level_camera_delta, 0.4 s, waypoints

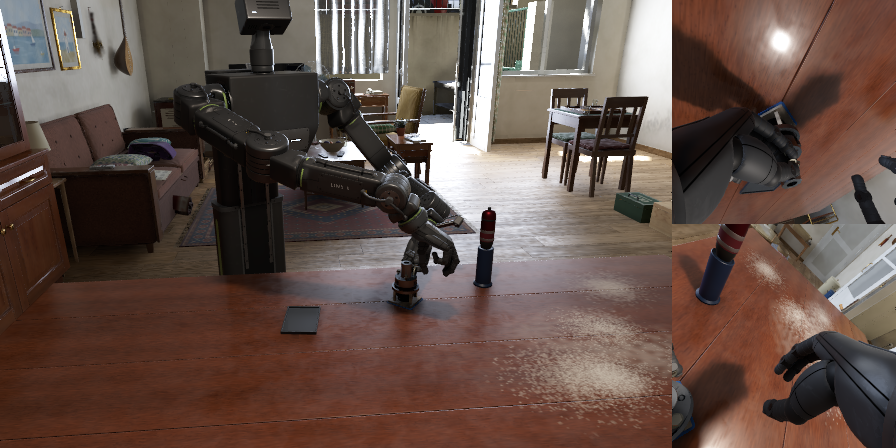R 212 461 1004, 0 100 0, 99 0 -10, 30, tips 12 18 105, 20 60 106, 5 61 106, -8 34 55, -18 33 50. L 185 494 1105, -38 -6 -92, 13 -99 1, 2, tips 13 -32 105, 20 -47 106, 5 -46 105, -8 -35 52, -18 -33 48. Base. Camera 582, 0 33 94, 100 1 0

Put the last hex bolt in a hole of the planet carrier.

R500500500500500500501t500500500i500500500m500500500r500500500l500500500 L500500500500500500506t500503500i500496500m500496500r500500500l500500500 B500500500
